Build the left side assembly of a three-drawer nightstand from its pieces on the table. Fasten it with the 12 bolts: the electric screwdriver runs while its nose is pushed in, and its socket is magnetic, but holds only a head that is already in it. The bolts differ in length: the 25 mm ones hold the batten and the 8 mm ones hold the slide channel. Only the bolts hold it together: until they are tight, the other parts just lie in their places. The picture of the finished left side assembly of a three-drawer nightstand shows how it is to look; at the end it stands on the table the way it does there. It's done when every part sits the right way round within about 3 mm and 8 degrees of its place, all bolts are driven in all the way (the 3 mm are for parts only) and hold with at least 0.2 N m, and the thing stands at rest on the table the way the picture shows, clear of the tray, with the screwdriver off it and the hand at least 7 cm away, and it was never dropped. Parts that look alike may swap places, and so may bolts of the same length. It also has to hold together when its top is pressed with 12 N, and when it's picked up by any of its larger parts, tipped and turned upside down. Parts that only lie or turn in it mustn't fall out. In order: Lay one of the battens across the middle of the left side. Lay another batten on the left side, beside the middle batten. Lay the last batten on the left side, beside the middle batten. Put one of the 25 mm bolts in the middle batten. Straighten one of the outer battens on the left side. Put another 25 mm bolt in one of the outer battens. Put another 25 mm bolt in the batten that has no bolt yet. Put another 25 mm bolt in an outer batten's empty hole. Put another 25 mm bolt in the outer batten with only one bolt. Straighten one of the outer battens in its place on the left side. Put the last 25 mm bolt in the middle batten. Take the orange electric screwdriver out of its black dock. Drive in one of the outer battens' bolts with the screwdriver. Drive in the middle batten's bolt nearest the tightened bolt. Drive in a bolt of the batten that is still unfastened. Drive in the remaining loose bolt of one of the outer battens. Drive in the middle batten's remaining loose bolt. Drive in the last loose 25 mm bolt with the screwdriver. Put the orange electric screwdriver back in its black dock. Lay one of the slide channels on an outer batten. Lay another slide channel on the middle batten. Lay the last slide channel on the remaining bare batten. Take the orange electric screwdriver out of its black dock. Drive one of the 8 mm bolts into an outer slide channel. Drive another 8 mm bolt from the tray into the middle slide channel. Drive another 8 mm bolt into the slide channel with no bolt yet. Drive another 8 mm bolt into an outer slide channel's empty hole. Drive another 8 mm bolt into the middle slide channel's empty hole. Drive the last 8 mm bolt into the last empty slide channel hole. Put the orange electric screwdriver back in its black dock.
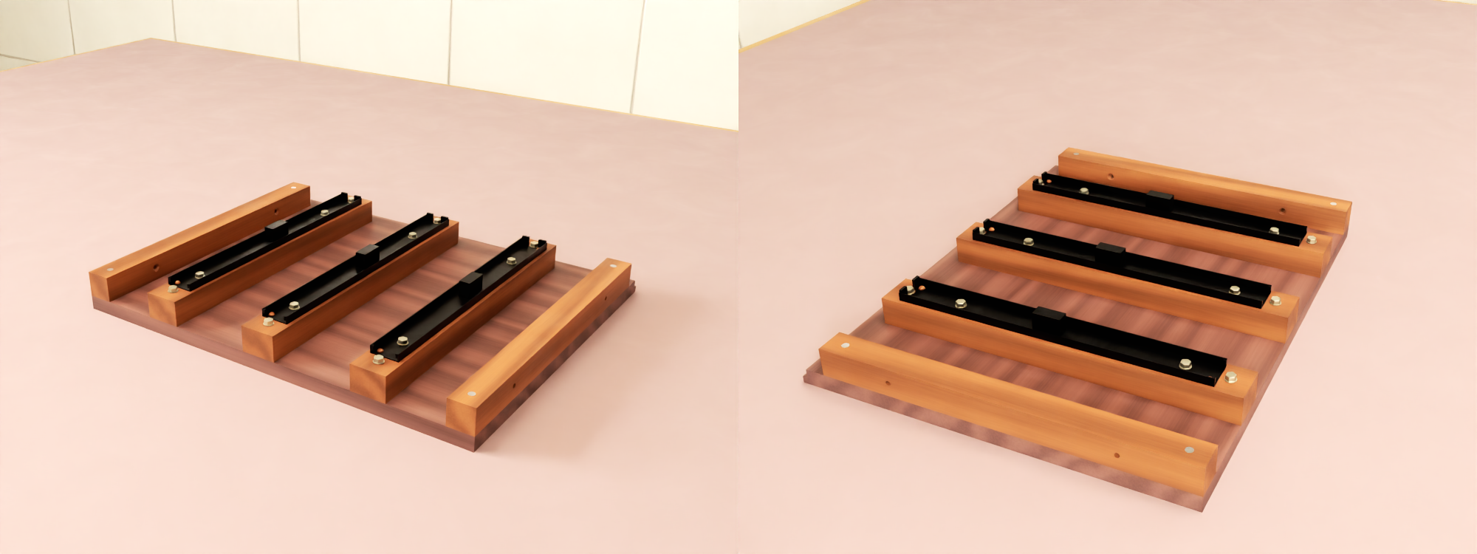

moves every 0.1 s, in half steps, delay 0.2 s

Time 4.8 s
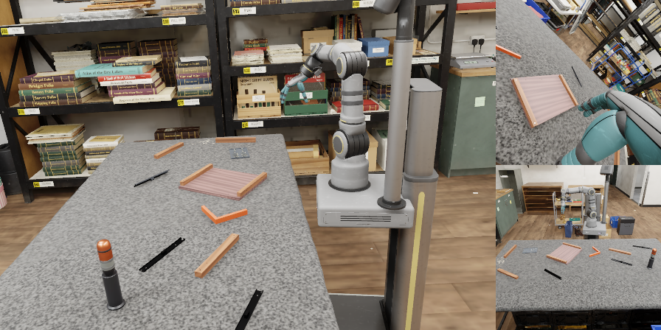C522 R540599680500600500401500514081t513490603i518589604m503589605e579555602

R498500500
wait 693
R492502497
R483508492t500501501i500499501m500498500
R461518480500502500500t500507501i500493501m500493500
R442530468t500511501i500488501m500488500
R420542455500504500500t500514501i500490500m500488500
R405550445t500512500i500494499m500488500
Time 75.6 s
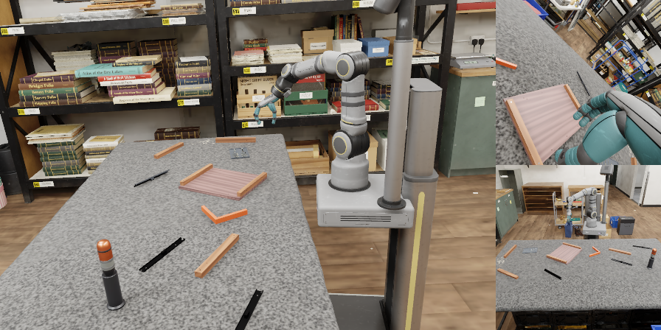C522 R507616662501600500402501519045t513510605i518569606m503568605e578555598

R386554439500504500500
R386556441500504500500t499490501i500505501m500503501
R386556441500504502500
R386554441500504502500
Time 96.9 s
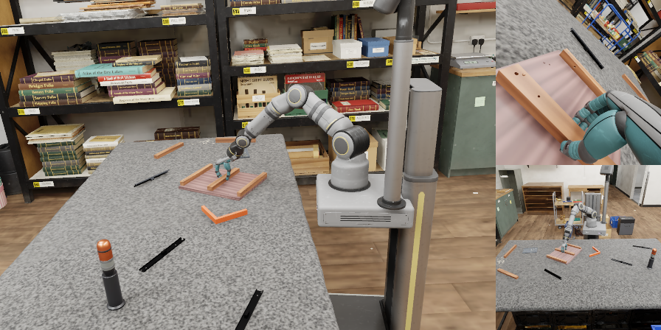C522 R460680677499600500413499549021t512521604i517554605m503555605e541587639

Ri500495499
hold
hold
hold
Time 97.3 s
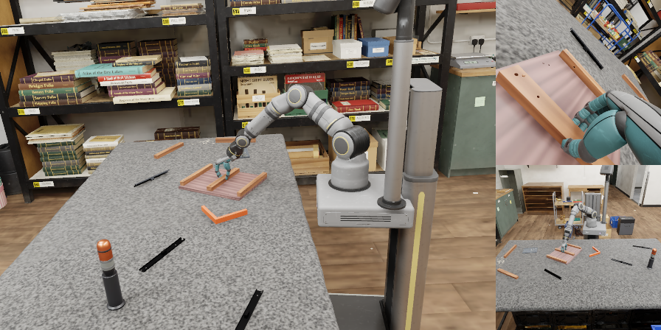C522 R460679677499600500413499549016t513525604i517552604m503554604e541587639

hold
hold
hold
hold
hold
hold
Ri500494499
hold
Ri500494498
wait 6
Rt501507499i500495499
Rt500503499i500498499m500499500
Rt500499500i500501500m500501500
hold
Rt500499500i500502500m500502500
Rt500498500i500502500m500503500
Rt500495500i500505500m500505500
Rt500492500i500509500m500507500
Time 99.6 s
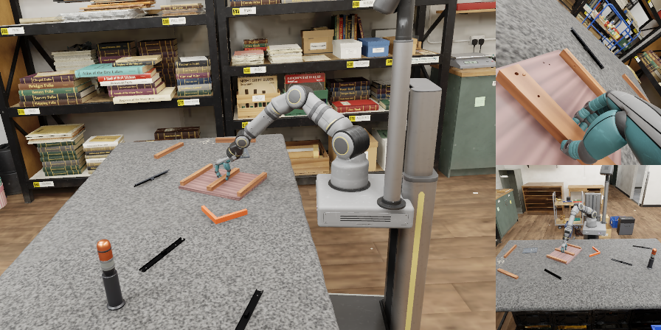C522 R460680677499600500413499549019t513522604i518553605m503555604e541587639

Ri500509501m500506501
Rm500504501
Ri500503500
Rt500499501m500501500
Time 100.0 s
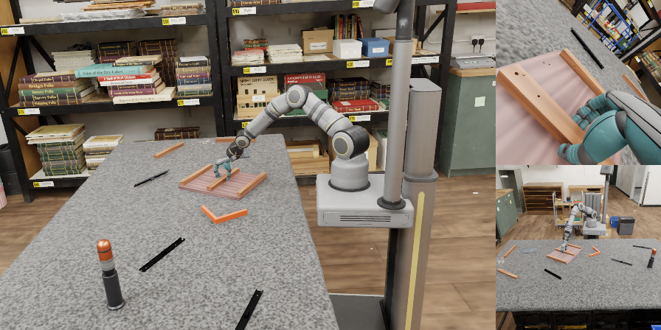C522 R459680677499600500413499549034t513516604i518562605m503562605e541587639

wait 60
R500496500
R500492500
R500476500
R500458500
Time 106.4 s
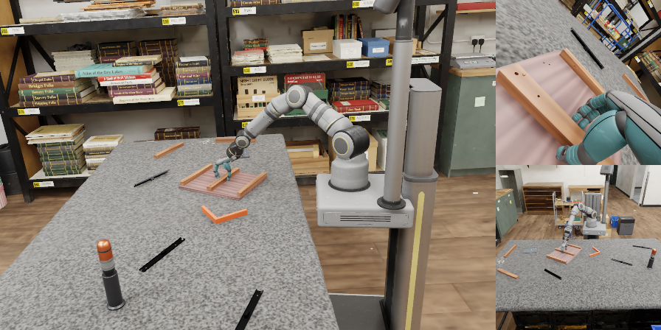C522 R459680677499600500413499549038t513514605i518565605m503564605e541587639

R500436502500502500500
R502420504498504500500t500499500i500501500m500501500
R507418509498512502500t500498500i500502500m500502500
R512428517496520502500
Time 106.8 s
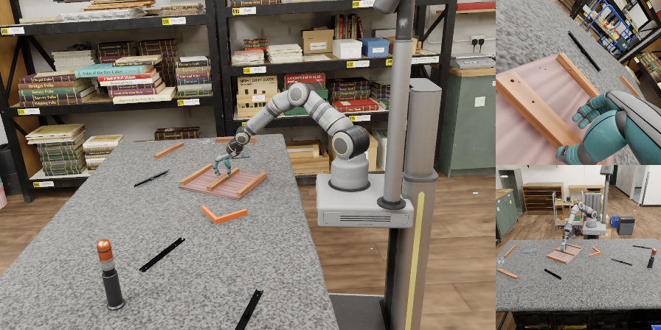C522 R460675677499600500413499549038t513514605i518565605m503564605e543585639

R517452524494530503500
R522474532494538503500
R525490539495546505500
R527498543495548505500
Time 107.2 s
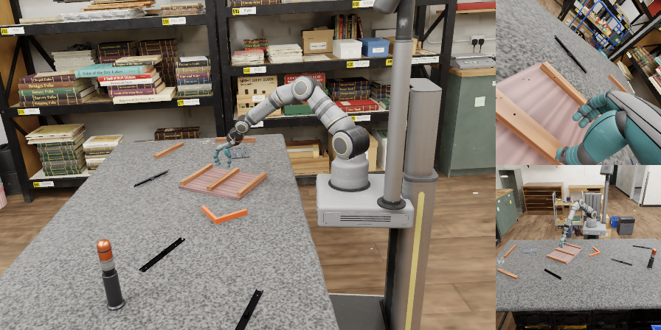C522 R461663679498600498418499557041t513512605i518566605m503566605e546579636

R525500545495550507500e484498482
R526502547495550507500
R523502546495552507500
R525504545495552507500
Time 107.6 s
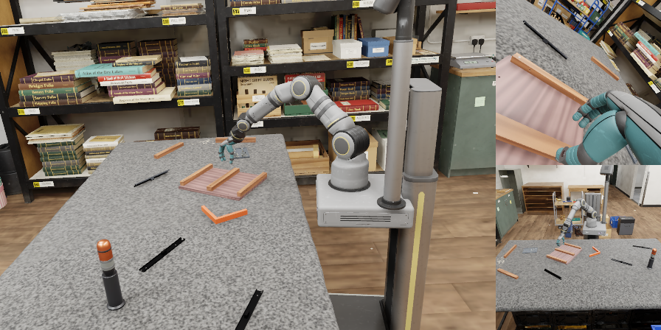C522 R465662685494600496435500576042t513512605i518566605m503566605e544577632

R525504545497552508500
R525504545497550508500
R525502543499550508500
R527502543499550508500
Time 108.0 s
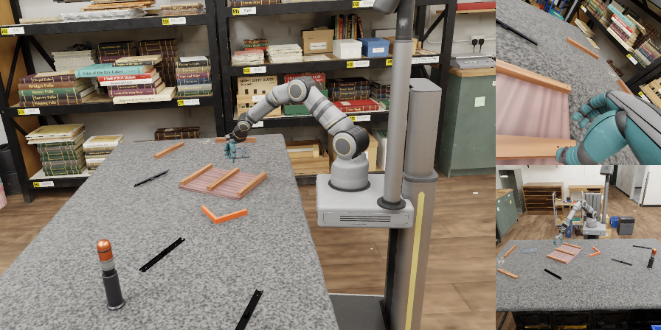C522 R469663693489599495458500591042t513512605i518566605m503566605e541578630

R527502541499550508500
R527502541499550508500
R527502541501552508500
R525502541501552508500
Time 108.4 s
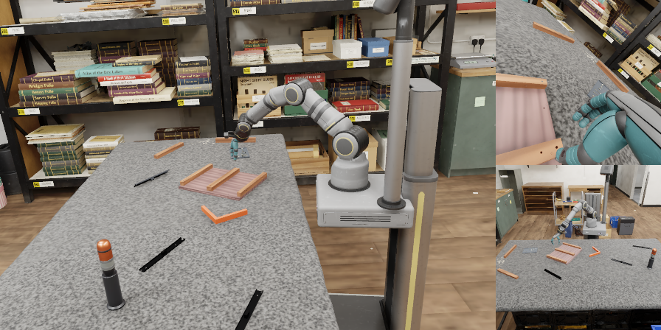C522 R473663699483599497484500599042t513512605i518566605m503566605e538580628

R523502540501548508500
R521502538501544508500
R516502530503534506500
R512502521502526504500
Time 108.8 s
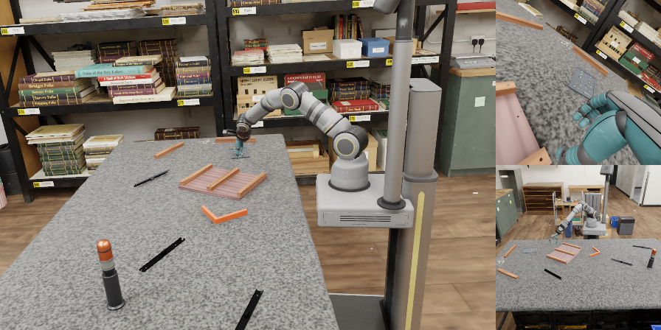C522 R477664706479598502512500599042t513512605i518566605m503566605e534583627

R507502511
hold
hold
hold
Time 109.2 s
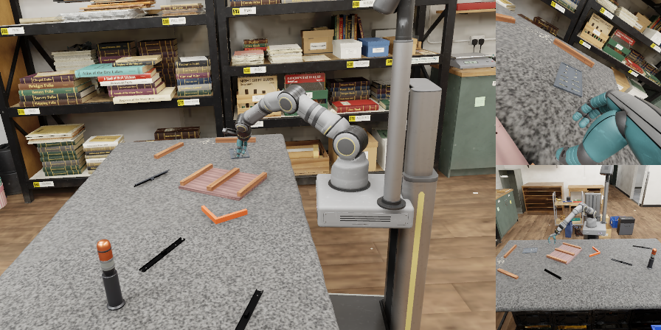C522 R479664710477597507528500596042t513512605i518566605m503566605e532586628

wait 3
B500499500
B500495501
B500487502
B501478504
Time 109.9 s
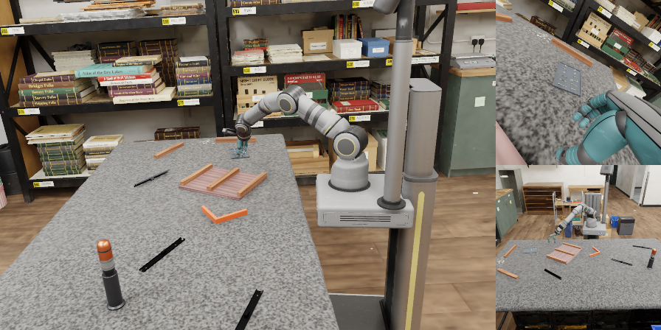C522 R479664710477597507529500596042t513512605i518566605m503566605e532587628

B501469505
B501461506
B501454508
B502448509
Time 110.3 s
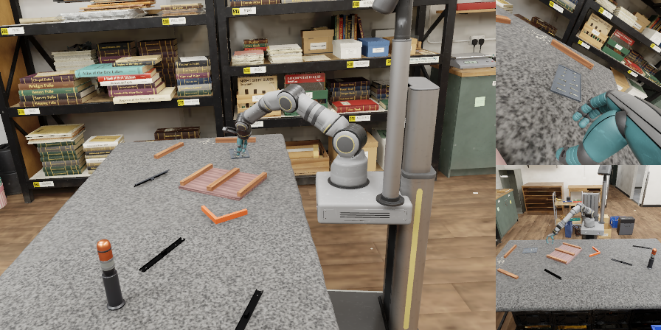C522 R479664717477597507528500596042t513512605i518566605m503566605e532587635

B502442510
B502437511
B502432511
B502429512
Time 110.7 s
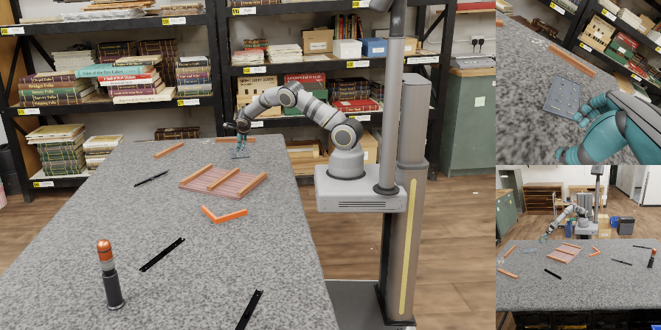C522 R478664735477597507526500597042t513512605i518566605m503566605e534587655

B502427512
B502426512
B503426512
B503427513
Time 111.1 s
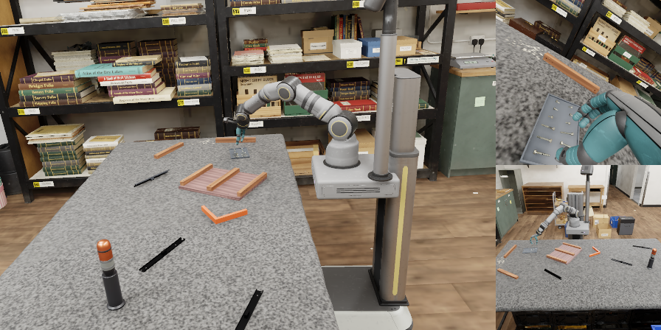C522 R477664760476597506522500597042t513512605i518566605m503566605e535587682

B502429512
R500498500 B502432511
B502436511
B502441510
